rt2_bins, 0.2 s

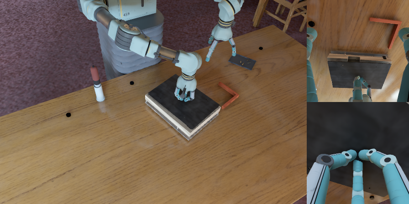R 582 47 92, -2 0 -100, -96 -27 2, 6, tips 0 -11 146, 9 5 146, -10 6 146. L 488 282 230, 0 0 -100, 64 77 0, 142, tips 0 82 146, 71 -41 146, -71 -41 147. Base. Camera 1203 -451 1002, -56 30 -77, 45 89 1

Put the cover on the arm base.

0 127 128 124 128 128 126 255 128 128 128 128 128 128 128 128 128 128 128 128 128 128 128 0 128 128 128 128 128 128 128 128 128 128 128 128
